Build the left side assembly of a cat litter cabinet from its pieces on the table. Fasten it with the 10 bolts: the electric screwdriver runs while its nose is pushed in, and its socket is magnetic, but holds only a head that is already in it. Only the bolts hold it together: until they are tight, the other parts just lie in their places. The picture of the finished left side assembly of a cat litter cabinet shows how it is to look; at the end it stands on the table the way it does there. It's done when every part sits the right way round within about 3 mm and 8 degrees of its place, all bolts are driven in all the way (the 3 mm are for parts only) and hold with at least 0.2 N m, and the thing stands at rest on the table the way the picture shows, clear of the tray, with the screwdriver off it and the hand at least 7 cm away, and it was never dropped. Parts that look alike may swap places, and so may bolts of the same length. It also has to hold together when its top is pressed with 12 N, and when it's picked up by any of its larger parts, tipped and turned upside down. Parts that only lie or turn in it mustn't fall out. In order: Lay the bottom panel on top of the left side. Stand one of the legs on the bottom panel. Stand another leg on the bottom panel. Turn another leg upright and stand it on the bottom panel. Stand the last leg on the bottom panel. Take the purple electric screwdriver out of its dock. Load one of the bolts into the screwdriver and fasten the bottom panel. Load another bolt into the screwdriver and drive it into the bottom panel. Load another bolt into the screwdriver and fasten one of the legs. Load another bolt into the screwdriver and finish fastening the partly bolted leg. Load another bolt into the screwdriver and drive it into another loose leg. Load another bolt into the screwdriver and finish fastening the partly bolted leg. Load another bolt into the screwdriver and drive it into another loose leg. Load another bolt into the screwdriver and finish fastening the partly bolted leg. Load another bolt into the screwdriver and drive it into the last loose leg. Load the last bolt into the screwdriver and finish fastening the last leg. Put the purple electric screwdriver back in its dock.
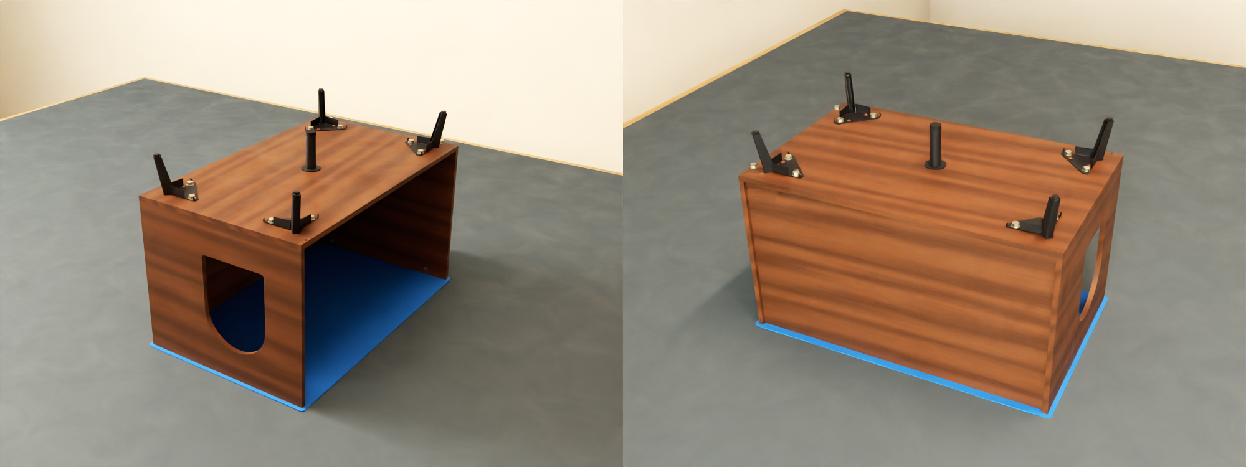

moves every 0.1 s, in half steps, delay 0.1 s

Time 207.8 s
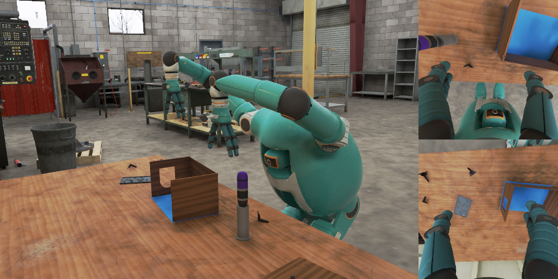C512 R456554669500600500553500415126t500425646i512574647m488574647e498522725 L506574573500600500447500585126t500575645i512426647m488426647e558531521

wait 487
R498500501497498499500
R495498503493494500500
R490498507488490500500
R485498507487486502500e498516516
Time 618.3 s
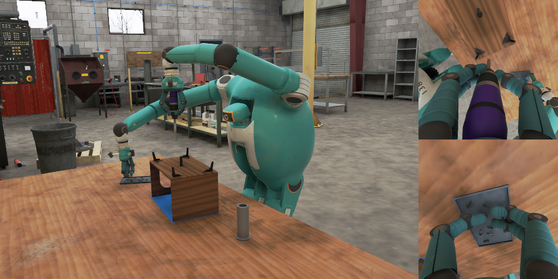C512 R395634692508600501508498600007t500488629i512511631m488511631e443552739 L459550644502600492400502506018t500520644i512490645m488480646e513496598

L500498500
hold
hold
R500500500
hold
hold
Li500514494
hold
R500500500
hold
hold
hold
hold
Li500513494
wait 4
R500508500498500501500
R498518501
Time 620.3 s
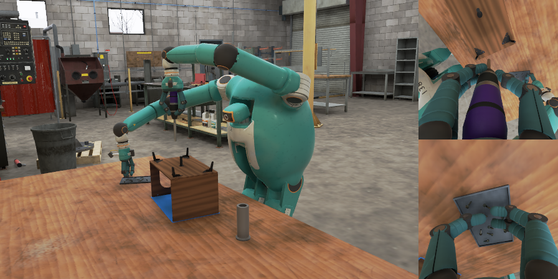C512 R395634692508600501508498600007t500488629i512511631m488511631e443552739 L459550644502600493400502505018t500520644i512490645m488480646e513496598

R499520503
R499516503 Lm500530485
R501514502
R500512500
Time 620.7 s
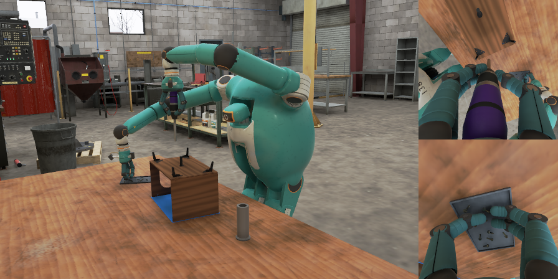C512 R395637692508600501508499600007t500488629i512511631m488511631e443554738 L459550644502600493400502505018t500520644i512490645m488480646e513496598

hold
R500504500
hold
hold
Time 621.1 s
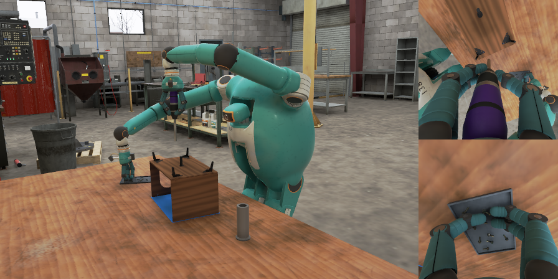C512 R395639692508600501509499600006t500488629i512511630m488511631e443555738 L459550644502600493400502505018t500520644i512490645m488480646e513496598

Rt500499501
hold
Ri500501502
hold
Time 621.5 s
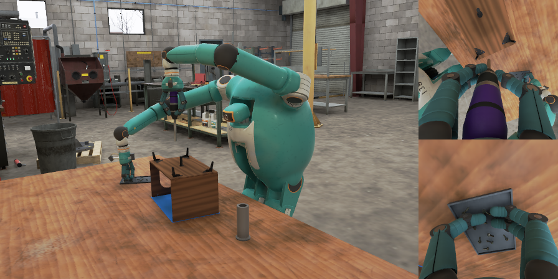C512 R395639692508600501509499600006t500488629i512511630m488511631e443555738 L459550644502600493400502505018t500520644i512490645m488480646e513496598

Rt500501501i500500502m500498500
Rt500501500i500500501 Lm500531485
Rt500503498i500498499m500497498 Li500512495
Rt500505497i500496498m500496498
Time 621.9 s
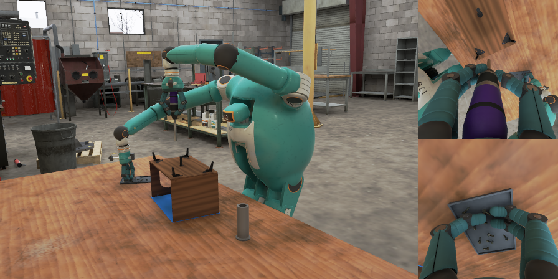C512 R395638692508600501509499600005t500488629i512511630m488510631e443555738 L459550644502600493400502506018t500520644i512490645m488480646e513496598

R500504500 L500498500
Rt500503499i500498500
Rt500502500i500498501m500498500
R500500500
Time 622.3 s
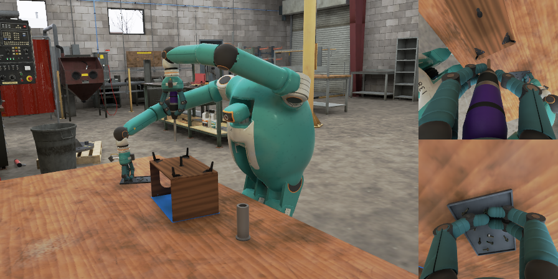C512 R395639692508600501509499600000t500493627i512507628m488507629e443555737 L459550644502600493400502506018t500520644i512490645m488480646e513496598

Rt500502500m500498500
Ri500498501
Ri500498500m500498499
Rt500500501i500500501m500499500
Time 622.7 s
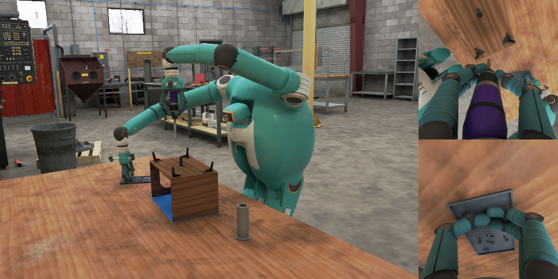C512 R395639692508600501508499600000t500494627i512506628m488505629e443555737 L459550644502600493400502506018t500520644i512490645m488480646e513496598

Ri500500501
Rt500501500
Lt500470485
R502494499
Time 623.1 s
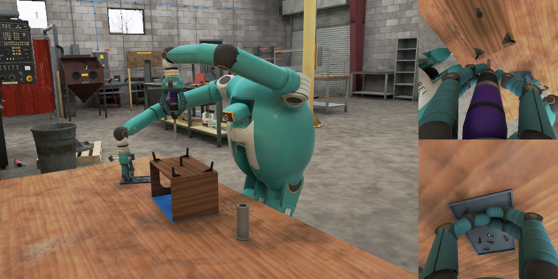C512 R395639692508600501508499600000t500494628i512505629m488505629e443555737 L459550644502600493400502505018t500520644i512490645m488480646e513496598

R502482499i500499501
R502476499i500499500 Lm500531484
R500476500m500499500
R502484499
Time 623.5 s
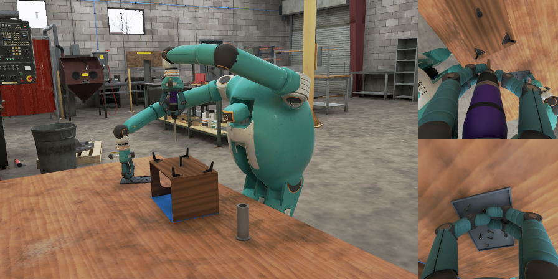C512 R395636692508600501508499600000t500495628i512505630m488505629e443553739 L459550644502600493400502505018t500520644i512490645m488480646e513496598

R500492500502500499500
hold
hold
hold
